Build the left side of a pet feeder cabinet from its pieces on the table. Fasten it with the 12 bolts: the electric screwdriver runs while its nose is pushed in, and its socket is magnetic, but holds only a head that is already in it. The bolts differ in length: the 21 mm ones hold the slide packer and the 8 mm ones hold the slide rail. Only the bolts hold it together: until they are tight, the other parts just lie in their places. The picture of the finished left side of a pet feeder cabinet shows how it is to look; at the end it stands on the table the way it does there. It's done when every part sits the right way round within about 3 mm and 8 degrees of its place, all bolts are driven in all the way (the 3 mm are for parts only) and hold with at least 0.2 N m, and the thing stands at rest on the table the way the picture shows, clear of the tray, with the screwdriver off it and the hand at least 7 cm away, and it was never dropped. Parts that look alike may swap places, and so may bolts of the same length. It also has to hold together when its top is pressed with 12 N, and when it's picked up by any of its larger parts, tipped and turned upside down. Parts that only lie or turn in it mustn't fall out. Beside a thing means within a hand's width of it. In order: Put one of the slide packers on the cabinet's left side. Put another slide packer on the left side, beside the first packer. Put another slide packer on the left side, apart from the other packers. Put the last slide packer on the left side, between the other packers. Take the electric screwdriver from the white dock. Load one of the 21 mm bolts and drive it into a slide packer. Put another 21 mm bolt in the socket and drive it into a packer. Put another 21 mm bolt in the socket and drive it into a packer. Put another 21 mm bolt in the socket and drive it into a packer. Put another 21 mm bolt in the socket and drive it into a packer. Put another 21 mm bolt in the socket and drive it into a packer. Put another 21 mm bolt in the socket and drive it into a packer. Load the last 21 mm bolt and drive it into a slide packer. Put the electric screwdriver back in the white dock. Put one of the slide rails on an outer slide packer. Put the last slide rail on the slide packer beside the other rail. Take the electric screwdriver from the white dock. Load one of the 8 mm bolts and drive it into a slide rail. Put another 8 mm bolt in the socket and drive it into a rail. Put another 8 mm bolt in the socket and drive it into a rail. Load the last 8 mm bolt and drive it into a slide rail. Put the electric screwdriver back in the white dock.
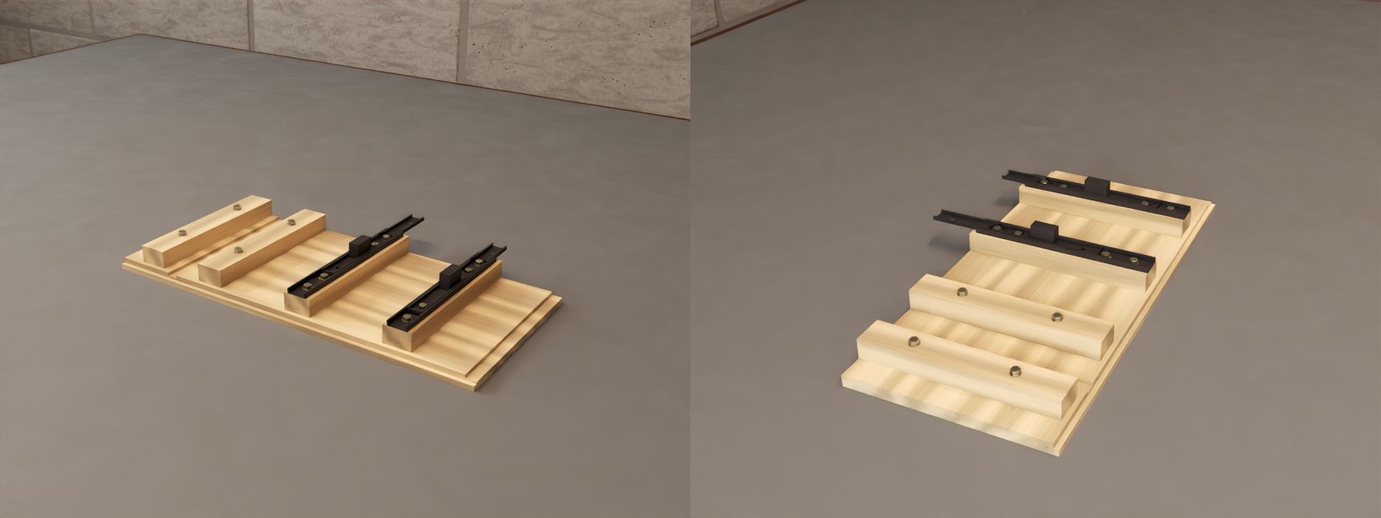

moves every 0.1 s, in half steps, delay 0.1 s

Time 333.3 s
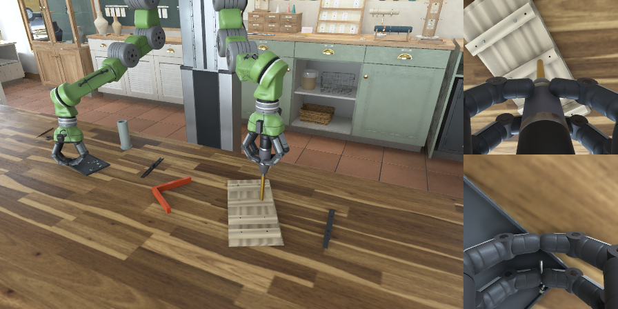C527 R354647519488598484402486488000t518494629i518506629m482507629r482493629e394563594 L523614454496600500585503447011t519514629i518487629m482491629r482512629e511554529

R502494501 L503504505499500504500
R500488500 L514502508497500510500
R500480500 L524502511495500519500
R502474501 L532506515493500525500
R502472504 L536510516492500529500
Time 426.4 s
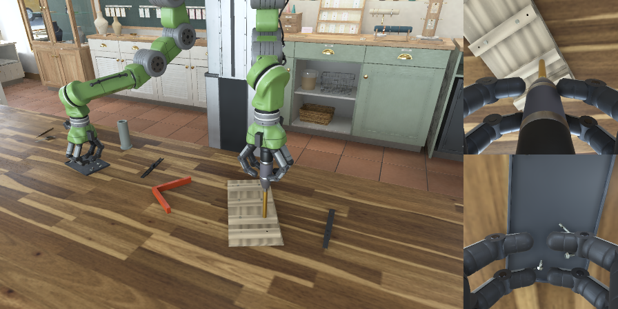C527 R370642514496600506550497586010t518487631i518513631m482513630r482487630e426566569 L522613433499600502585502447025t518520630i518479631m482479631r482521631e530551510

hold
L502500501t500497500i500503500m500504500r500496500
Lt500496500i500505500m500505500r500495500
Lt500496500i500505500m500505500r500495500
Lt500497500i500505500m500505500r500495500
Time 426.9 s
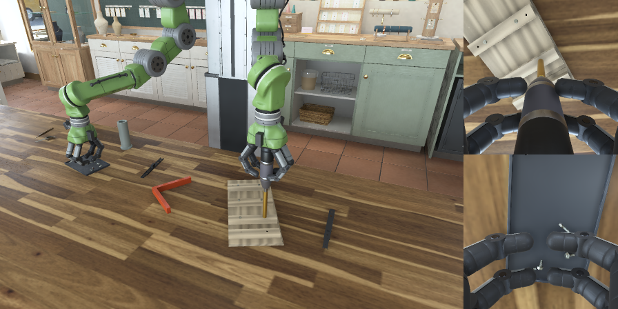C527 R370642514496600506550497586010t518487631i518513631m482513630r482487630e426566569 L522612433499600502585502447019t518517630i518482631m482483631r482517631e530551509

Lt500497500i500505500m500505500r500495500
Lt500497500i500505500m500505500r500495500
Lt500501499i500501499m500501499r500499499
Lt500498498i500505497m500505497r500495497
Lt500495496i500509494m500509494r500490494
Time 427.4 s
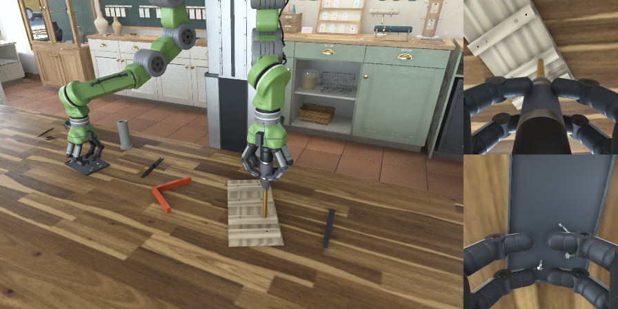C527 R370642514496600506550497586010t518487631i518513631m482513630r482487630e426566569 L522612433499600502585502447015t518516631i518486631m482487631r482514631e530551509

Lt500493496i500512493m500511493r500488493
Lm500511494
Lt500494497
hold
hold
Lm500510494
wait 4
L507500498502500504500
L515500494506500512500
L524500489511500519500
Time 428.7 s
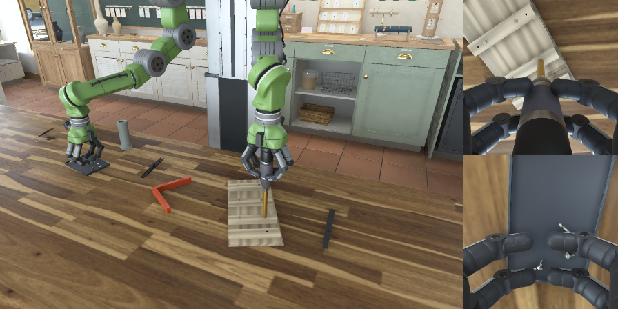C527 R370642514496600506550497586010t518487631i518513631m482513630r482487630e426566569 L523613432497600503585504447014t518515630i518486630m482487630r482514631e531550508

L531502486514500524500
L534504483515500527500
L534506483515498527500
L535508484515500527500e537494447
Re498500496 L534508486515500527500
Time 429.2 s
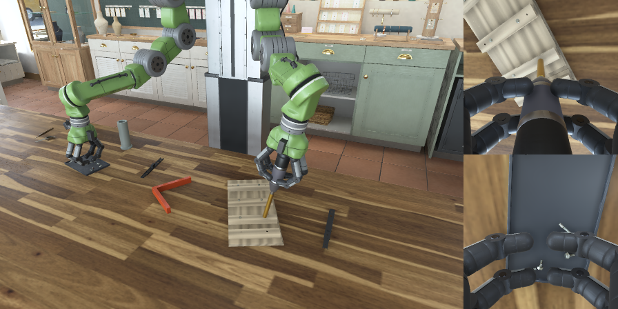C527 R371642514496600506550497586010t518487631i518513631m482513630r482487630e426566569 L530613429476596516581529449013t519515630i518486630m482487630r482514631e539546495

L531510486513500526500e538500449
Re498492496 L526508487511500521500
L519504492507500513500e525504469
Re497490495 L510492497502498507500m500510495
L506484499e505502497
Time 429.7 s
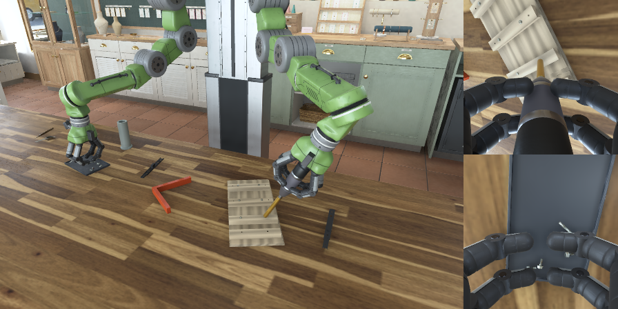C527 R371641514496600506550497587010t518487631i518513631m482513630r482487630e426566569 L535615426459588525574548453013t519515630i518486630m482488630r482514631e546544485

L506470499
L504470501
L503466500r500487492e500496497
Re498496496 L502478501
L500488503
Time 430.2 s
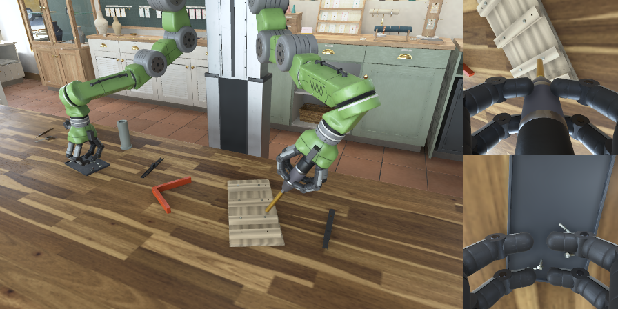C527 R371642514496600506550497586010t518487631i518513631m482513630r482487630e426567569 L537609425458587525574549453013t519515630i518486630m482488630r482514631e547544485

hold
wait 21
Lt500495497
hold
hold
Lm500509495
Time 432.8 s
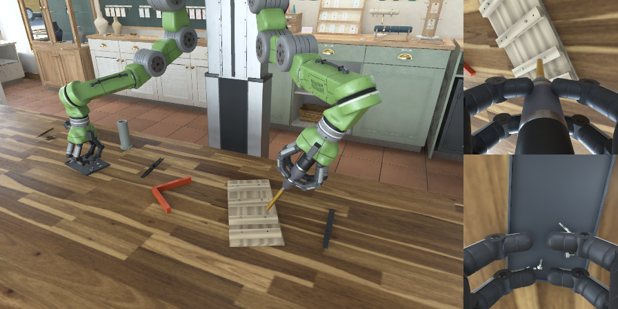C527 R371642514496600506550497586010t518487631i518513631m482513630r482487630e426566569 L537608425458587525574549453013t519515630i518486630m482488630r482514631e547543485

Lr500487491
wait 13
Lt500495498
Lr500486491
hold
hold
hold
hold
hold
hold
hold
hold
hold
hold
Lm501509496
Lm501509496
Li501512493m501509496
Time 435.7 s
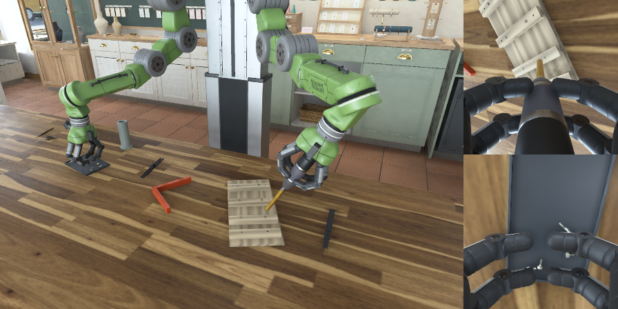C527 R371642514496600506550497586010t518487631i518513631m482513630r482487630e426566569 L537608425458587525574549453013t519515630i518486631m482488630r482514631e547543485

Li501512493r501486491
Li501512493r501486491
Li501512493m501509496r501486491
Li501512493m501509496r501486491
Li501512493m501509496r501486491
Li501512493m501509496r501486491
Li501512493m501509496r501486491
Li501512493m501509496r501486491
Li501512493m501509496r501486491
Li501512493m501509496r501486491
Li501512493m501509496r501486491
Li501512493m501509496r501486491
Li501512493m501509496r501486491
Li501512493m501509496r501486491
Li501512493m501509496r501486491
Li501512493m501509496
Li501512493m501509496
Li501512493m501509496
Li501512493m501509496
Li501512493m501509496
Li501512493m501509496
Li501512493m501509496
Li501512492m501509495r501486490
R500498503500508500500 Li501512492m501509495r501486490
R499498504499522502500 Li501512492m501509495r501486490
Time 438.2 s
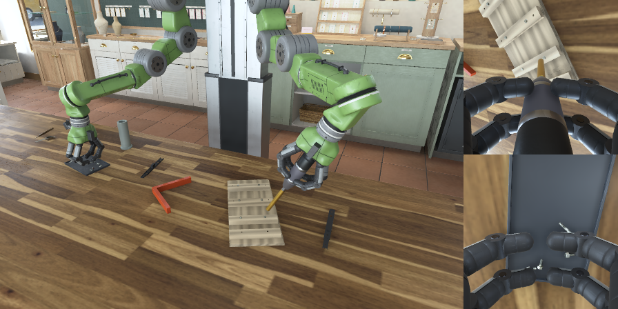C527 R371642514496600506550497586010t518487631i518513631m482513630r482487630e426566569 L537608425458587525574549453013t519515630i518486631m482488631r482514631e547543485

R498498503496544502500 Li501512493m501509496r501486490
R498498506493568502500 Li501512493m501508496r501486490
R498496506492584504500 Li501512493m501508496r501486490
R497496508492592504500 Li501512492m501508495r501486490
R495494506490596503500 Li501512492m501509495r501486490
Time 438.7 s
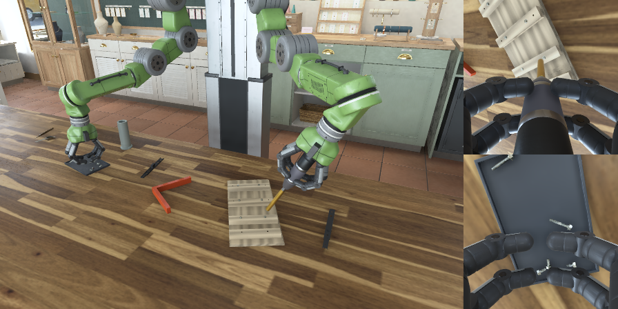C527 R370641515496600504583501556010t518487631i518513631m482513630r482487630e426564570 L537608425458587525574549453013t519515630i518486631m482488631r482514631e547543485

R495496506490596503500 Li501512493m501508496r501486490
R498496506490596503500 Li501512493m501508496r501486490
R498498506493596502500 Li501512493m501508496r501486490
R497496508492596501500 Li501512492m501508496r501486490
R497496508490596503500 Li501512492m501508496r501486490
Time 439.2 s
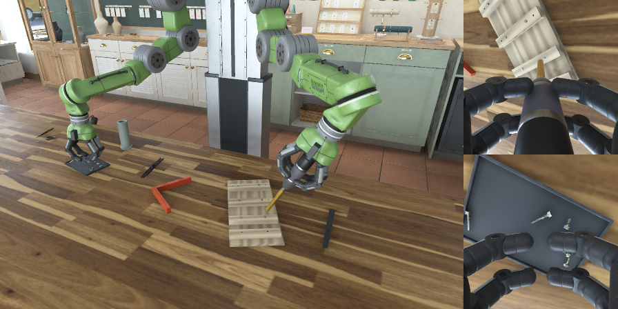C527 R370641517495600500596505474010t518487631i518513631m482513630r482487630e426562570 L537608425458587525574549453013t519515630i518486631m482488630r482514631e547543485

R497496508490596503500 Li501512492m501508496r501486490
R497496508492596501500 Li501512493m501508496r501486490
R497496508492598501500 Li501512492m501508496r501486490
R498496506492596501500 Li501512492m501508496r501486490
R496496505492596501500e499500502 Li501512492m501508496r501486490
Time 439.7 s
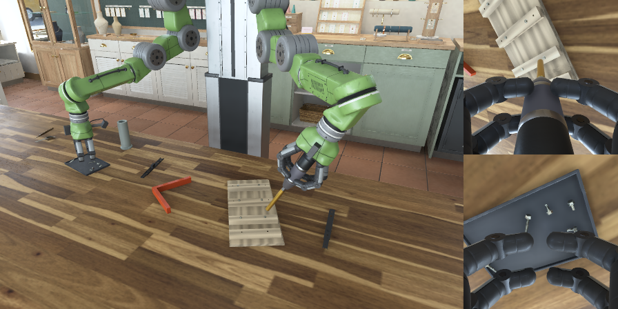C527 R369640518492600498542501409010t518487631i518513631m482513630r482487630e426560571 L537608425458587525574549453013t519515630i518486631m482488630r482514631e547543485

R495496506492596501500 Li501512492m501508496r501486490
R497496508492596501500 Li501512492m501508496r501486490
R497494508490598503500e502502504 Li501512492m501508496r501486490
R497498508490598500500 Li501512492m501508496r501486490
R497496508490596500500e500504503 Li501512492m501508496r501486490
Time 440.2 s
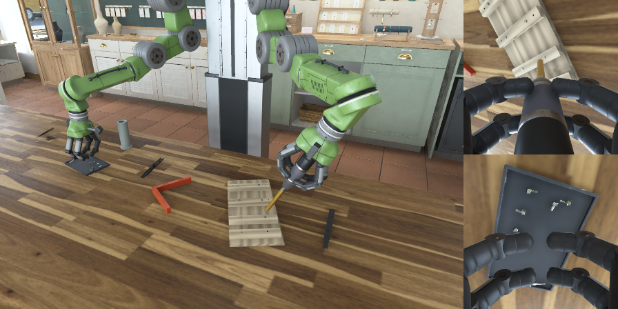C527 R369639519488599499451493413010t518487631i518513631m482513630r482487630e427559572 L537608425458587525574549453013t519515630i518486631m482488630r482514631e547544485

R495494506490596500500 Li501512492m501508496r501486490
R498498506490596500500e500510503 Li501512492m501508496r501486490
R498496506490596500500 Li501512492m501508496r501486490e500494497
R499496507491596498500e499504502 Li501512492m501508496r501486490
R495494506491598498500e499508502 Li501512492m501508496r501486490
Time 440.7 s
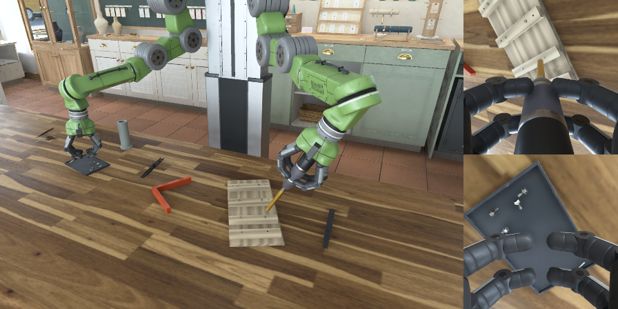C527 R369639520488599501405489472010t518487631i518513631m482513630r482487630e427560573 L537609425458587525574549453013t519515630i518486631m482488630r482514631e547544485

R497500508491596498500 Li501512492m501508496r501486490
R495494506490596500500 Li501512492m501508496r501486490
R497496508491596498500e499500502 Li501512492m501508496r501486490
R498498509491596498500 Li501512492m501508496r501486490
R497498508491594498500 Li501512492m501508496r501486490
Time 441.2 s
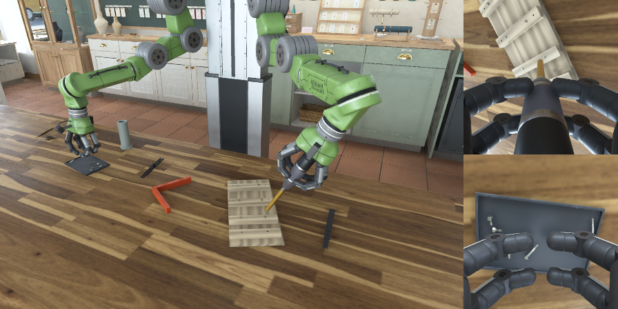C527 R368637520491600502417491555010t518487631i518513631m482513630r482487630e427560574 L537608425458587525574549453013t519515630i518486631m482488630r482514631e547544485

R496504505491580498500 Li501512492m501508496r501486490
R498516503494560498500 Li501512492m501508496r501486490
R499522504496538499500 Li501512492m501508496r501486490
R499520502 Li501512492m501508496r501486490
R500516503500504500500 Li501512492m502508496r501486490
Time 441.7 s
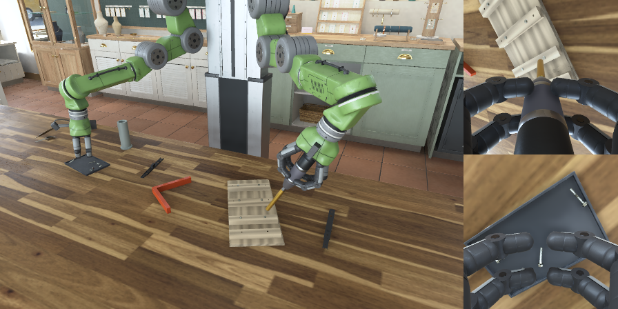C527 R366640520493600501465497594010t518487631i518513631m482513630r482487630e427560574 L537608425458587525574549453013t519515630i518486631m482488630r482514631e547544485

Li501512492m502508496r501486490
Li501512492m502508496r501486490
Li501512492m502508496r501486490
Li501512492m502508496r501486490
Li502512492m502508496r501486490
Li502512492m502508496r501486490
Li502512492m502508496r501486490
Li502512492m502508496r502486490
Li502512492m502508496r502486490
Li502512492m502508496r502486490
Li502512492m502508496r502486490
Li502512492m502508496r502486490
Li502512492m502508496r502486490
Li502512492m502508496r502486490
Li502512492m502508496r502485490
Li502512492m502508496r502485490
Li502512492m502508497r502485490
Li502512492m502508497r502485490
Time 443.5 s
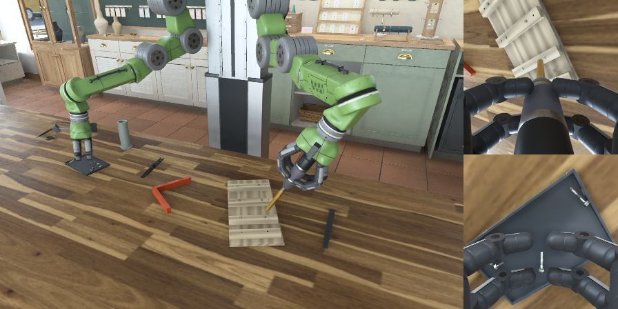C527 R367642520493600501467497594010t518487631i518513631m482513630r482487630e427561574 L537608425458587525574549453013t519515630i518486631m482488630r482514631e547544485

Li502512492m502508496r502486490
Li502512492m502508496r502486490
Li502512492m502508496r502485490
Li502512492m502508496r502485490
Li502512492m502508496r502485490
Li502512492m502508496r502485490
Li502512492m502508496r502485490
Li502512492m502508496r502485490
Li502512492m502508496r502485490
Li502512492m502508496r502485490
R500504503501502498500 Li502512492m502508496r502485490
R502512504501504496500 Li502512492m502508496r502485490
R503520505501504493500e491514493 Li502512492m502508496r502485490
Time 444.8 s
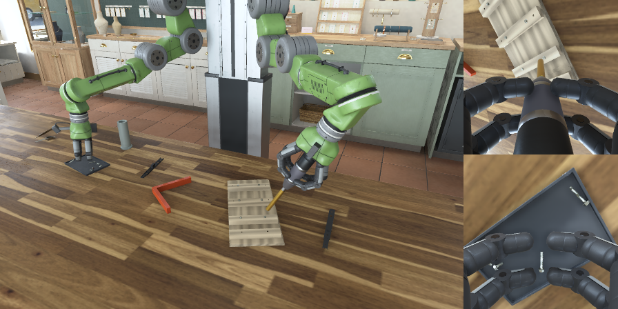C527 R367643521494600502468496595010t518487631i518513631m482513630r482487630e426561573 L537608425458587525574549453013t519515630i518486631m482488631r482514631e547544485

R503524505501504493500 Li502512492m502508496r502485490
R502520504501504496500 Li502512492m502508496r502485490
R500516503 Li502512492m502508497r502485490
R502514504 Li502512492m502508497r502485490
R500510503 Li502512492m502508496r502485490
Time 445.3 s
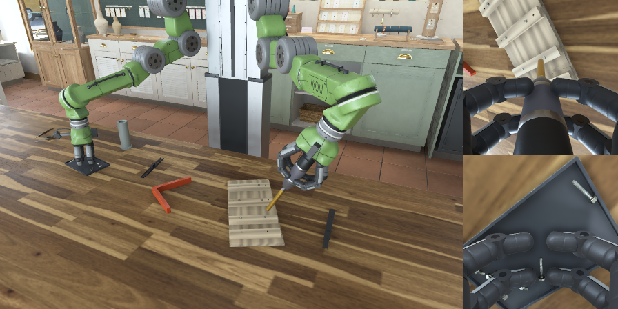C527 R367648521498600503470497595010t518487631i518513631m482513630r482487630e425563572 L537608425458587525574549453013t519515630i518486631m482488631r482514631e547545485

Li502512492m502508496r502485490
Li502512492m502508496r502485490
Rt500502500i500499500m500500501r500500501 Li502512492m502508496r502485490
Rt500502499i500498499m500499500r500501500 Li502512492m502508496r502485490
Rt500504498i500495497m500496498r500504498 Li502512492m502508496r502485490
Rt500504497i500493496m500494497r500506497 Li502512491m502508496r502485489
Rt500503499i500495498m500496498r500504498 Li502512491m502508496r502485489
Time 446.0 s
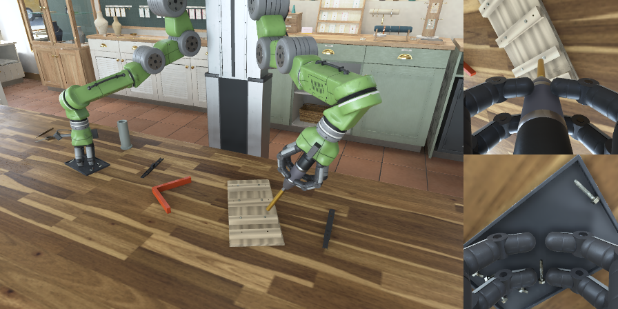C527 R367649521498600503470497595004t518490629i518510629m482510629r482490629e425564572 L537608425458587525574549453013t519515630i518486631m482488631r482514631e547545485

Rm500497499r500503499 Li502512492m502508496r502485489
Rt500502500i500498500m500498500r500502500 Lt500494496i500511493m500510493r500488493
hold
Rt500502499i500497499m500497499r500503499 Li500511494m500510494
Rt500502499
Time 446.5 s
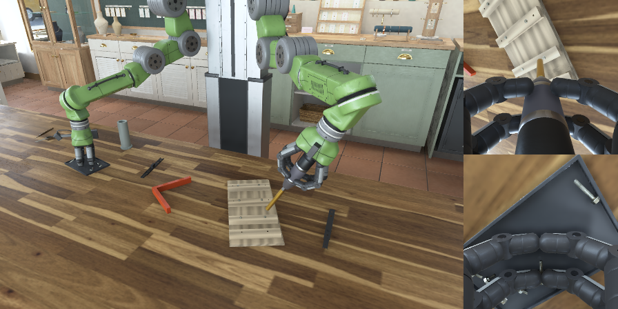C527 R367649521498600503470497595000t518493629i518506628m482508628r482493628e425564572 L537608425458587525574549453013t519515630i518486630m482488630r482514631e547545485

Rm500496499r500504499
hold
hold
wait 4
R500498503
R500494503e500508500
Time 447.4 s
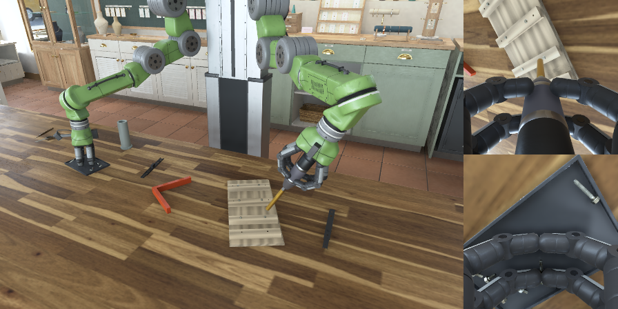C527 R367649521498600503470497595000t518493629i518506628m482507629r482493629e425564572 L537608425458587525574549453012t519515630i518486630m482488630r482514631e547545485

R499490502
R499486502
R499480502
R500480503e500502500
R500476503
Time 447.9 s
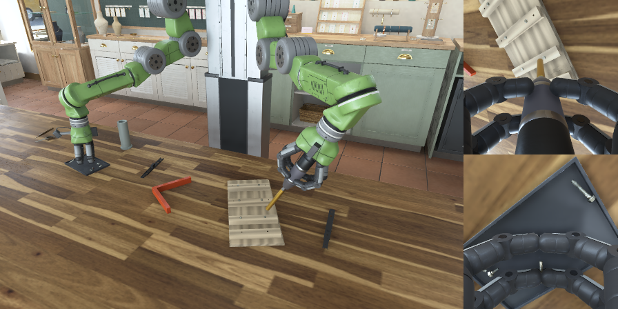C527 R367646521498600503470497595000t518493629i518506628m482507629r482493629e426564573 L537608425458587525574549453012t519515630i518486630m482488630r482514631e547545485

R500476503e502504501
R499476502
R499484504501500498500
hold
R499498502
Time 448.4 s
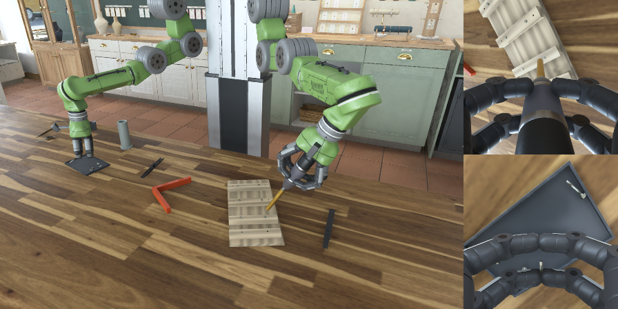C527 R367640521498600503470496595000t518493629i518506628m482507629r482493629e426564573 L537608425458587525574549453012t519515630i518486630m482488630r482514631e547545485

hold
hold
hold
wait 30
R502498501498496499500
R503498500498488499500
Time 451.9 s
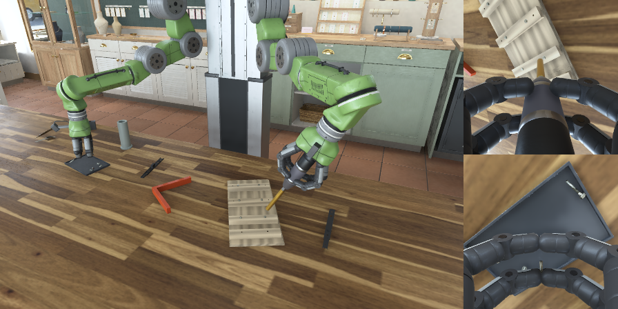C527 R367640521498600503470496595000t518493629i518506628m482507629r482493629e426564573 L537608425458587525574549453012t519515630i518486630m482488630r482514631e547546485

R505498497498478496500e497508498
R508496493498466493500
R511494489496454492500 L498496503
R515492484493442492500 L495494503
R522492482490430490500 L487494510e492510507
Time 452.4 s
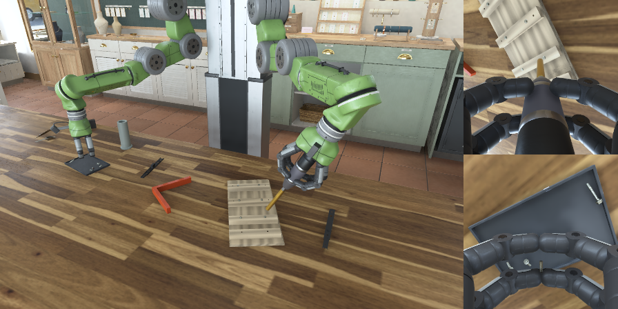C527 R370639519501600501448500586000t518493629i518506628m482507629r482493629e425565573 L537608425458587525574549453012t519515630i518486630m482488630r482514631e547546485

R526490483487420490500 L476492517
R528488484485416490500 L462490526501498498500e479522524
R530486485483414492500 L450486532
R530486488482414491500 L437488542501496498500
R531486489479416491500 L424484547
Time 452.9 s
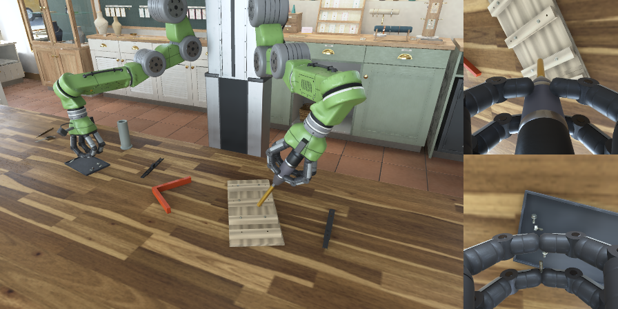C527 R377637514510599495406512532000t518493629i518506628m482507629r482493629e425567572 L530607429459588524575548454012t519515630i518486630m482488630r482514631e543550491

R531486494475418493500 L417486554503496500500
R531484496474418495500 L413484556503496500500e465512551
R531484499472418496500e502502504 L410482556503494500500
R530482501470418496500 L407482556504494501500e468520546
R528482504467418497500e501500506 L407480556504496501500
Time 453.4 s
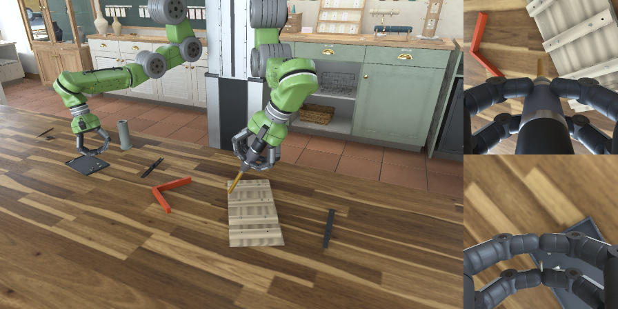C527 R387632512524596485414513450000t518493629i518506628m482507629r482493629e426568573 L506603443459588523578547458012t519514630i518486630m482489630r482514631e532553508

R527488508466420498500 L409486558504496501500e472536539
R522482507462422500500 L408480555503496500500
R524490511462422500500 L409488558503496500500
R518486509459424503500 L408480555502496501500
R518492509458424502500 L408482555503494500500
